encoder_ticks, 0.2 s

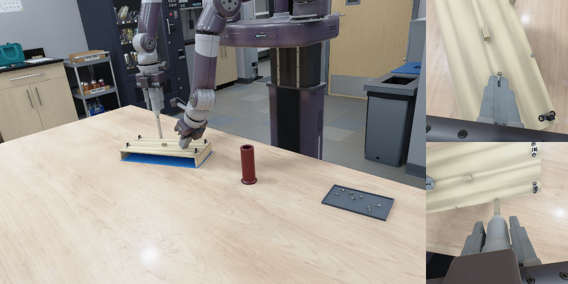R joints 2 30 58 69 0 22 -27, 438 -204 172, 0 0 -100, 43 -90 0, 35. L joints -16 77 23 68 88 34 21, 443 -50 59, 0 -59 -81, -100 0 0, 2. Torso joints 861. Base. Camera 1031 804 487, -59 -70 -39, -73 67 -10
2073,2389,2708,2837,2044,2300,1738,35,1869,2928,2306,2817,3051,2440,2290,2,861,0,0,2048

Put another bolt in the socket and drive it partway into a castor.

2073,2375,2707,2846,2043,2307,1740,0,1869,2930,2306,2815,3052,2437,2290,0,860,0,0,2048
